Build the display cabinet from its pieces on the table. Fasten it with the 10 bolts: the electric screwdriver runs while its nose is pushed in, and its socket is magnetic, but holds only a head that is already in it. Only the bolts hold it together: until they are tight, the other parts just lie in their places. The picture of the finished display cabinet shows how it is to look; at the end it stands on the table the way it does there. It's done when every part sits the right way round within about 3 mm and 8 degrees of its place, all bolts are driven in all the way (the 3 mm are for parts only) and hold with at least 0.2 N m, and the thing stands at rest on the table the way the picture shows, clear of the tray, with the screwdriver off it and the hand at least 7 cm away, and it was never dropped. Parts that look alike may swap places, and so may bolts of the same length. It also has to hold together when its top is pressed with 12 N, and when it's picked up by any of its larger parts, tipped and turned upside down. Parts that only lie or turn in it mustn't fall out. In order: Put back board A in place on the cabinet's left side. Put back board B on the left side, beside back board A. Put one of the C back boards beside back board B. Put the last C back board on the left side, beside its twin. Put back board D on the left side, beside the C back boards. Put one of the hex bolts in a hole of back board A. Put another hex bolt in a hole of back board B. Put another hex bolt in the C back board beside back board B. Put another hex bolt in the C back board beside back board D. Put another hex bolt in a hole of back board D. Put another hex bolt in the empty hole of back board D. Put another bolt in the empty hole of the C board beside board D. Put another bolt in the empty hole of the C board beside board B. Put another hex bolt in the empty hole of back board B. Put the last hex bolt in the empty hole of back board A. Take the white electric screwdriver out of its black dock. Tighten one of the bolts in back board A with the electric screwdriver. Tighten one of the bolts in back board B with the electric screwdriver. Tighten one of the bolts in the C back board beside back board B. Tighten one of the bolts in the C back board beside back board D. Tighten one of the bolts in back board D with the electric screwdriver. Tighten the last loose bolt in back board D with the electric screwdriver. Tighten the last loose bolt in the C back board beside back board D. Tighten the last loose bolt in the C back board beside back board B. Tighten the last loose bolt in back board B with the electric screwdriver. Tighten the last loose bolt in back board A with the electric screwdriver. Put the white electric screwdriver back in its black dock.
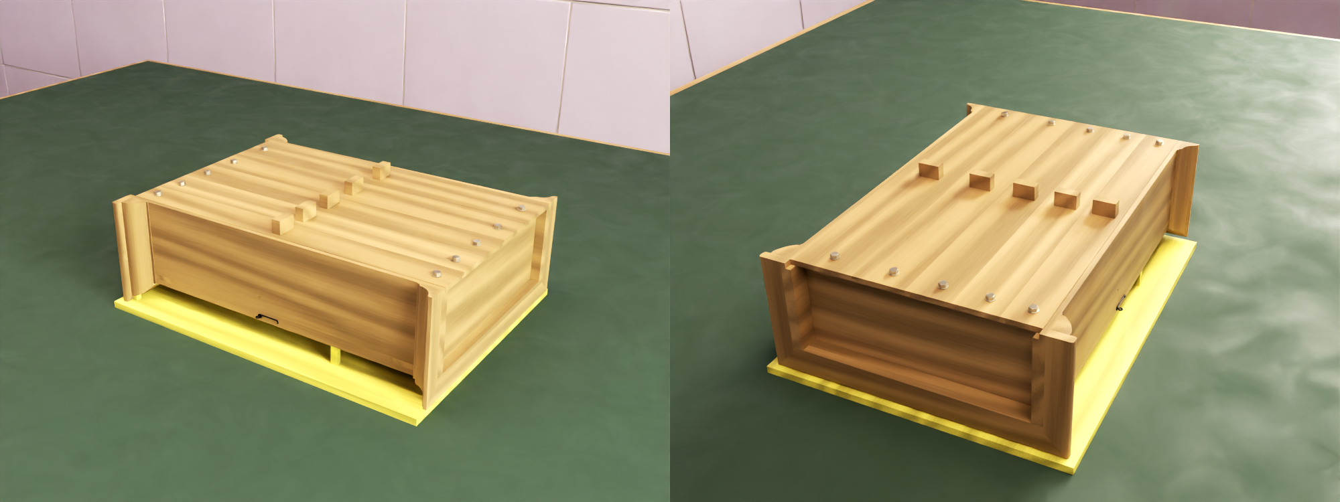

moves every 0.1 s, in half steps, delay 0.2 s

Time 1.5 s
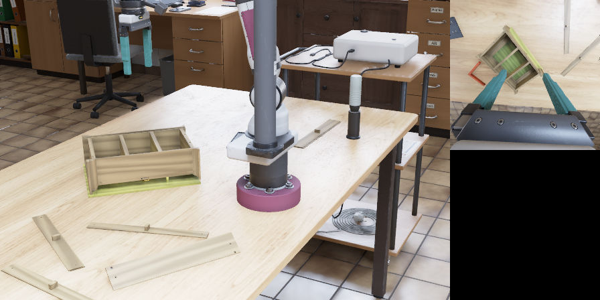C521 R444610676501600500450501413080

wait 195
R501502497
R503508490498496501500
R506516478494492502493
R511528457491488504500
R517540440489482504486
R523550428486478508500
R526556423483476507493
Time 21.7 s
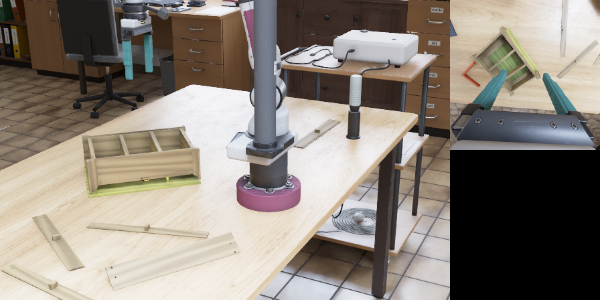C521 R446614671500600497455497411076

R526558419483476505500
R525558417481476505493
R526558419481474505500
R527556421480474504494
R527556421479476502500
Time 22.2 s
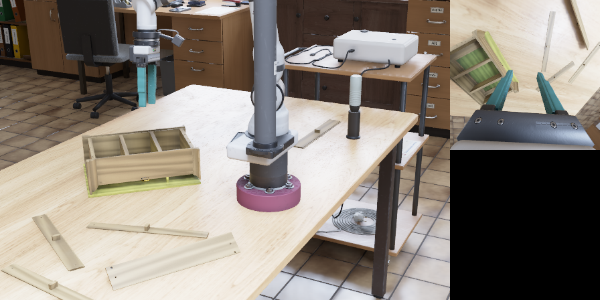C521 R452629650496598483475483405052

R527556421481476501493
R526556419481474501500
R525556417479474502494
R526558419478476500500
R527558421480476499497
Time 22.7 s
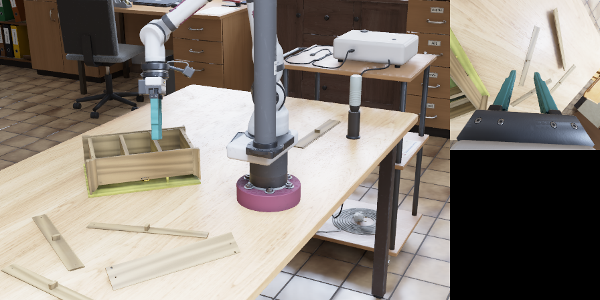C521 R460644629501594467498467406039

R528556418480476497500
R528556418480474497500
R526556419481474497500
R524556420481476497500
R524554418481476495500
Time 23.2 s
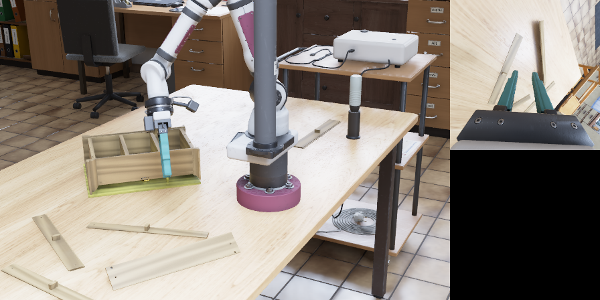C521 R467659607512587453518451415030

R524552420481476495500
R523548427483478494500
R520544436485482495500
R514532454488488498500
R508520471491492499500
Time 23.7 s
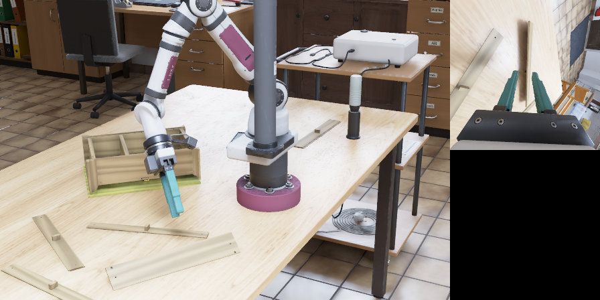C521 R475675585530578445533437430030

R503510486
hold
hold
hold
hold
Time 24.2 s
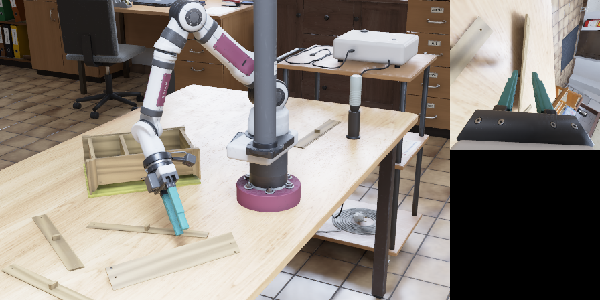C521 R477678580533575443536434435030

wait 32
R504506499502500499500
R505512496503500501500
R507520491506500504500
R510524487508500503500
R510524487505500502500
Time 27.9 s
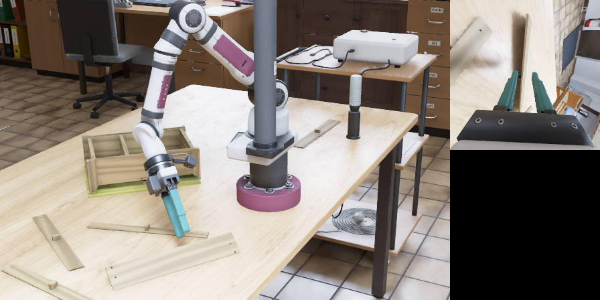C521 R477680579533576443536435434030

R510524487503500503500
R508520488
R506516489
R505510491
R502506495
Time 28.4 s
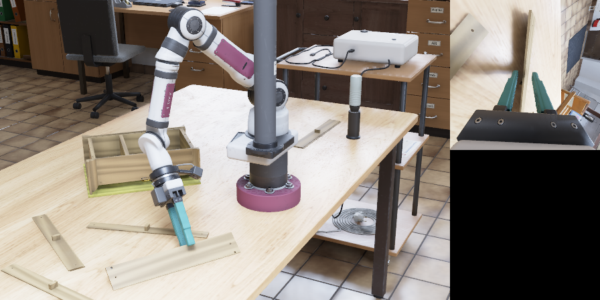C521 R480686576531579447538438431030

R501502497
hold
hold
R500500500500500500470
hold
hold
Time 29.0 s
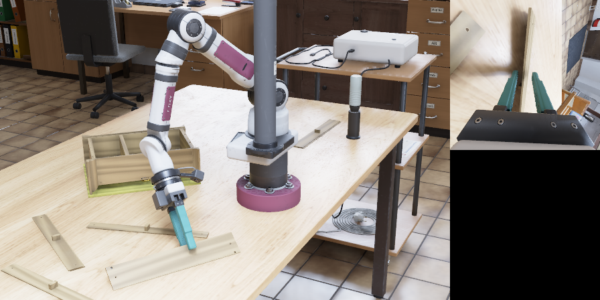C521 R480688575531579447538438431030

hold
hold
hold
hold
hold
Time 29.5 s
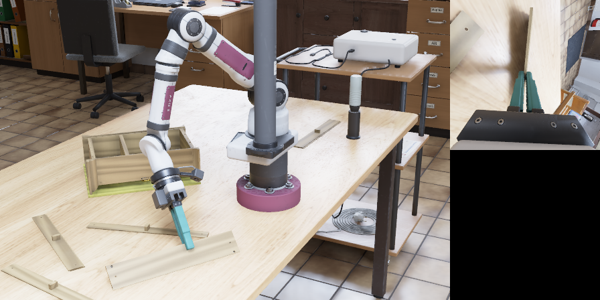C521 R480687575531578446538437432004

hold
hold
hold
hold
hold
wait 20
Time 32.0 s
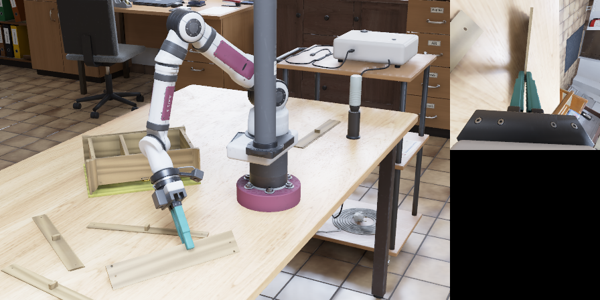C521 R481687575532577445537436432004

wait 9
R499506503
R499502503
R499496503
R499486503
R503476501505500502500
R503474501509500505500
R502480499516500507500
R502486499521500511500
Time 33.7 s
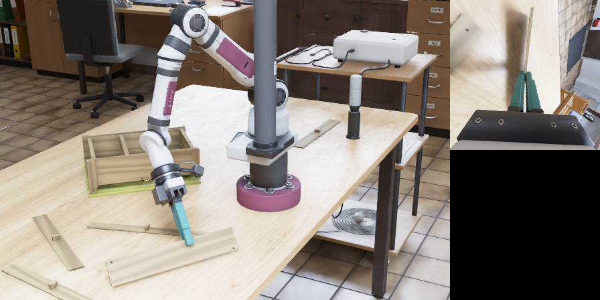C521 R481684575530579447538439430003

R501490497527498515500
R501492497530498516500
R500494496527500515500
R501496497527502515500
R501496497527500515500
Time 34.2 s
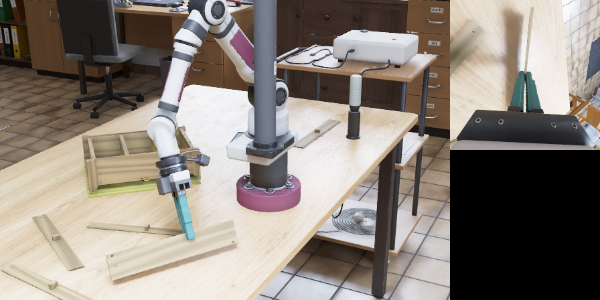C521 R481680575521592466545460420003

R501498497527500515500
R501500497530500516500
R501500497533500517500
R501500497533500517500
R500500500531500520500
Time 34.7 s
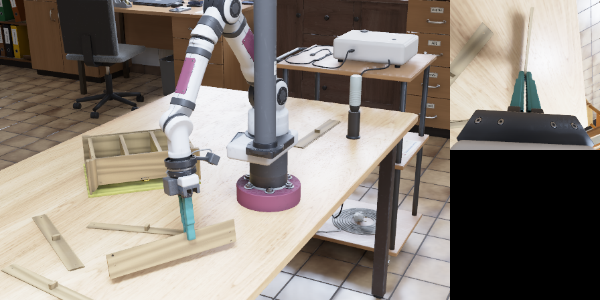C521 R481680574505600494549492413003

R500502500531500520500
R499502498533500519500
R499504498533500517500
R501504497533500517500
R504506499531500520500
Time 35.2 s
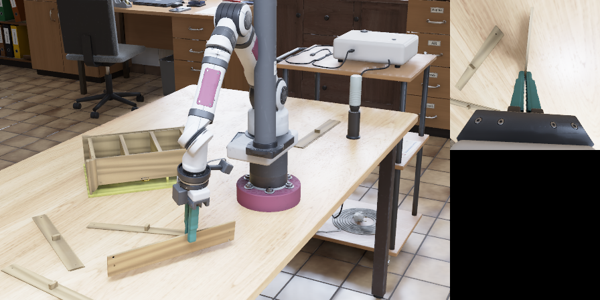C521 R481681573488596524547527416003

R504506499531500520500
R501506497531500518500
R501506497529500514500
R502508499525500514500
R501512502517498510500
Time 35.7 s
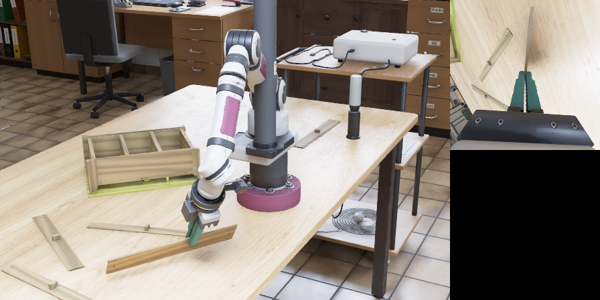C521 R481682573474584548540555427003

R500516500509498505500
R500516500
R499514498
R499510498500500500500
R500508500
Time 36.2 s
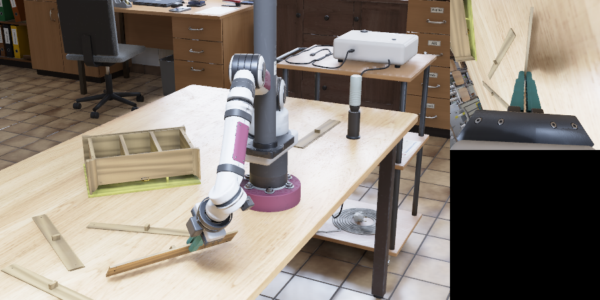C521 R482685573468574559536567435003

hold
hold
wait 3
R500500500500500500515
R500500500500500500505
R501502497500500500513
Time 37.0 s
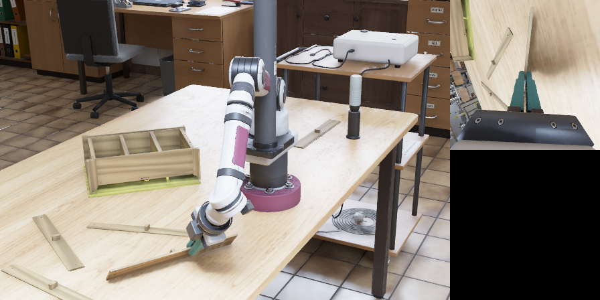C521 R481687573468574559536567435003

R502504495
R504506494500500500514
R506508493
R505510491
R505510490
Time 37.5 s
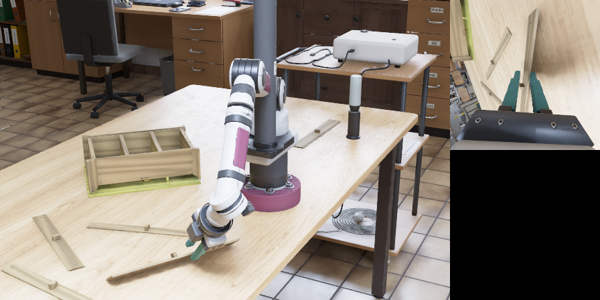C521 R482688572468574559536567435021

R506508489500500500500
R506508489
R506506487500500500504
R506502487
R506500489
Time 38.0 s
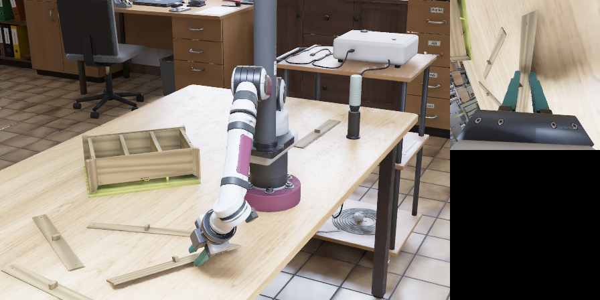C521 R484690569468574559536568435021

R505500491500500500497
R503500492
hold
hold
hold
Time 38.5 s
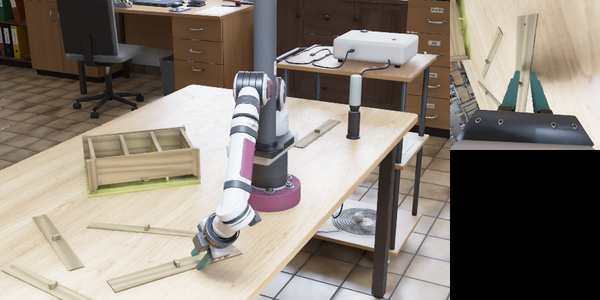C521 R485691567468574559536568435022

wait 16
R500496500
R502490499
R500482500497502499500
R496474500495508498500
R492474501490514495500
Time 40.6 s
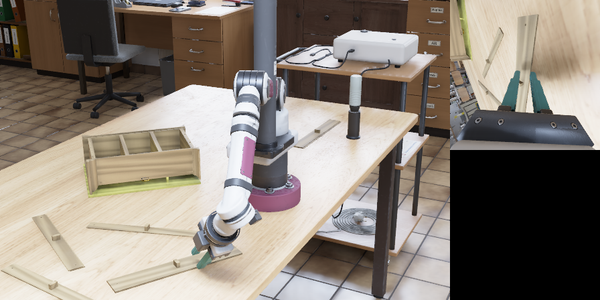C521 R485689566468574559536567435022

R491480499485522495500
R490486502483528494504
R490490502480530493500
R490492502478532494500
R489492500481534495497
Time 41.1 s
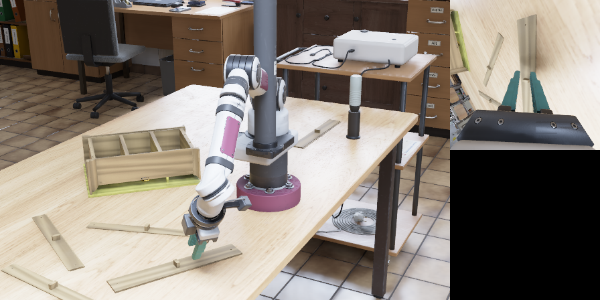C521 R483684566482582554525557422025

R491494499481534495500
R491494499481532495500
R490494502481532497500
R489496500482534498500
R490498502482534498500
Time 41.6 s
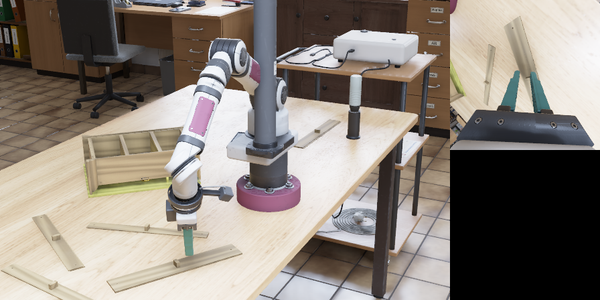C521 R480682566500592540502540408023

R490496502482534498500
R490496502482536498504
R492498501482536498500
R492498501485534500500
R492498501485534500497
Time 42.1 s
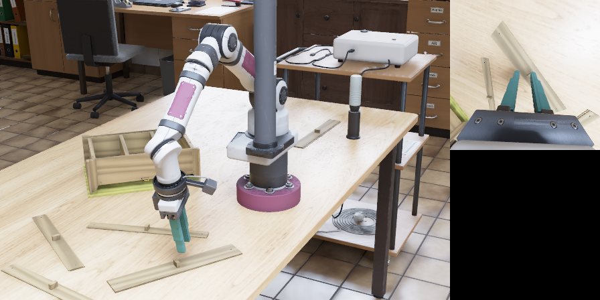C521 R477681567512597522472525407027

R492500501485536500500
R489498500486536501500
R492498501487536501500
R492498501487536501500
R492498501487536501500
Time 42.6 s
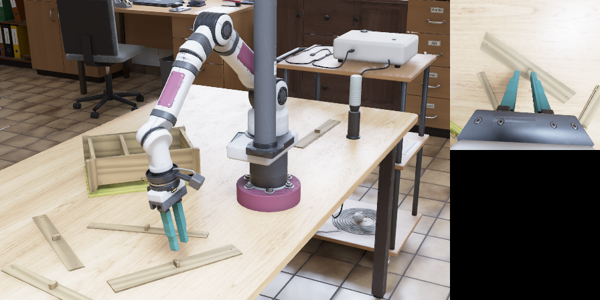C521 R474680567516599504443512419024

R492498501487536501500
R492498501488536503500
R492498501490534502500
R494498502492526501500
R496498501494518500500
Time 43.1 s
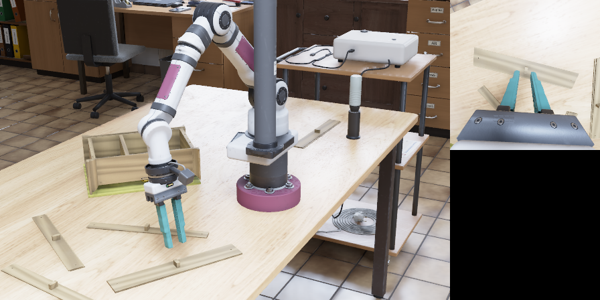C521 R472680567513598486417503444024

R498500501498510501500
R498500501500504500500
R500500500
hold
hold
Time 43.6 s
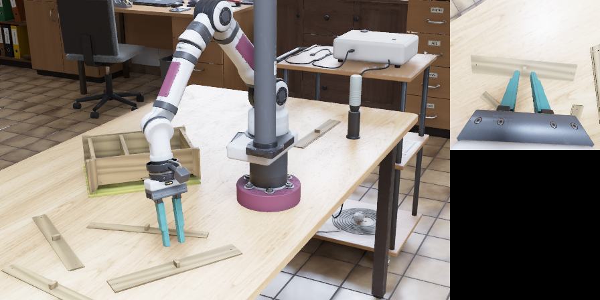C521 R471680568511598482413501451024

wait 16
R500504500497500499500
R500510500493500498503
R501522497490500495500
R505530496486500491496
R503536497484500491500
R500536500484500493500
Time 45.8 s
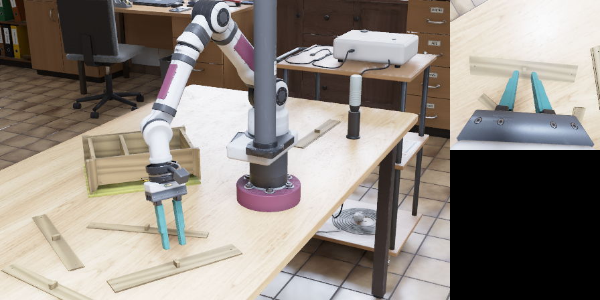C521 R471682567513597478413501451027

R501530502490500495500
R503522501495500498500
R500516500497500499500
R497510499
hold
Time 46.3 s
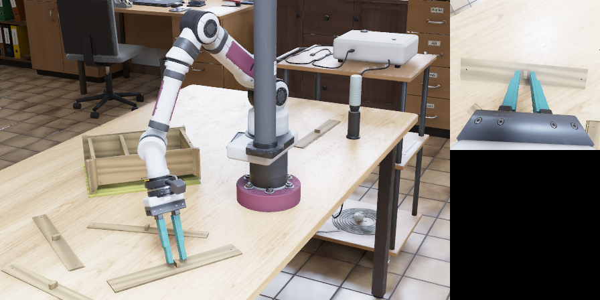C521 R472690567519593468413501451020

hold
R500500500500500500480
hold
hold
hold
hold
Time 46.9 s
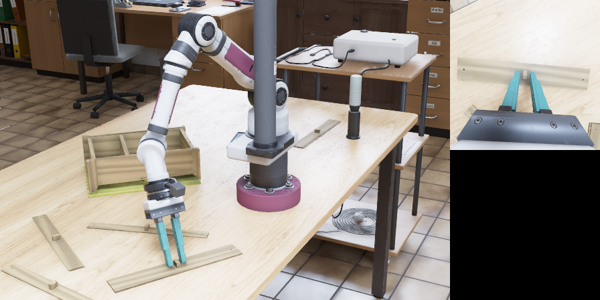C521 R472692567519593467413501451017

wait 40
R500496500
R501488502
R497478510500496500500
R494468517500490500500
R492464533500480500500
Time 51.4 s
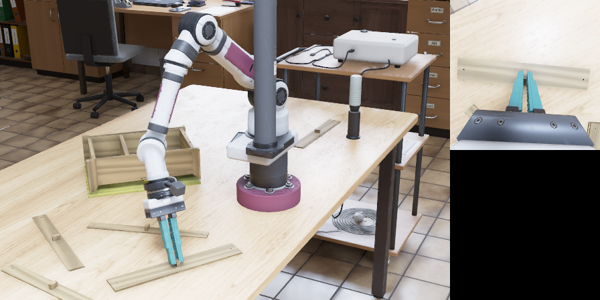C521 R472691567519593467413501451007

R487464548500472500500
R485468560502466499500
R485472566502462499500
R485474570502460499500
R485474572502462499500
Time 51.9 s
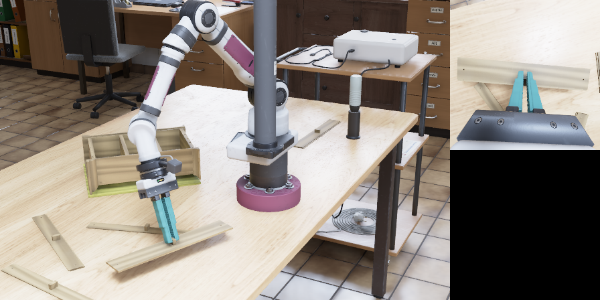C521 R469682577525592471424500435007

R483474571502462499500
R482476569502460499500
R482476569502460499500
R483476571503460501500
R480476570503460501500
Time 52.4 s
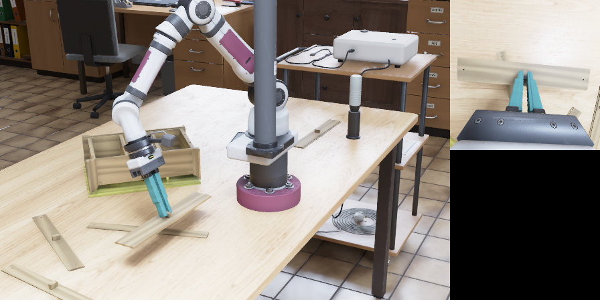C521 R465674595534592481451500413007

R480476568502460499500
R481478567502460499500
R482476569503462501500
R482476569503462501500
R482476569502460499500
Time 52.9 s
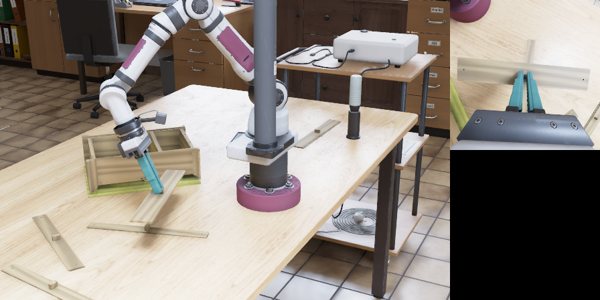C521 R460667615538592495488499401007

R483474571504460499500
R483474571502460499500
R482478569502460499500
R483484571503460501500
R482488569503460501500
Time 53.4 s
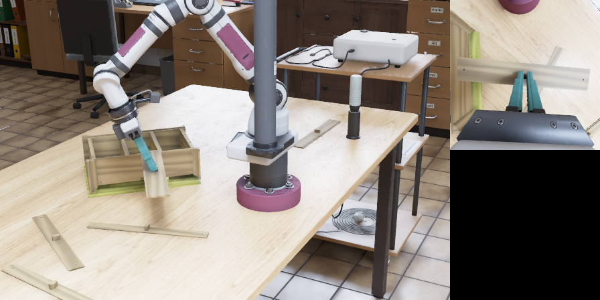C521 R456661632538592507520499402007

R482492569502460499500
R482496569502462499500
R482498569503462501500
R481500567503460501500
R481500567503460501500
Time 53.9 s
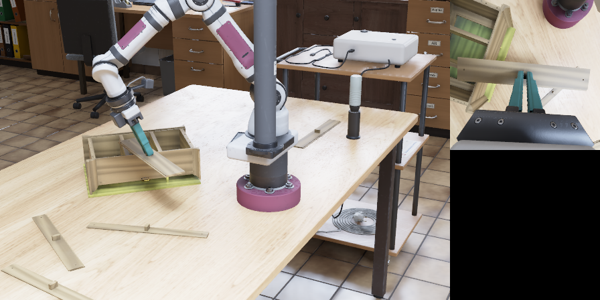C521 R452658651533592520553499415007

R480498568501460502500
R480496570500460500500
R480496570502460499500
R481500567503460501500
R481502567503462501500
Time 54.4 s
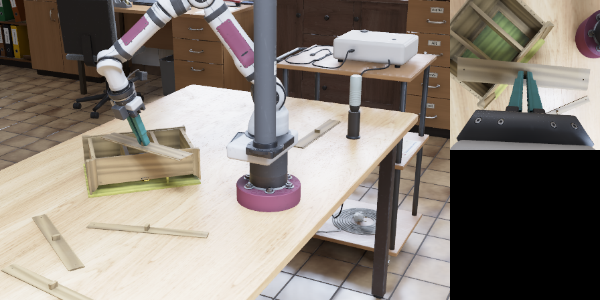C521 R447658669524593529579499439007

R483502567503462501500
R484500569501460502500
R482498569501460502500
R483498571503460501500
R483500571503460501500
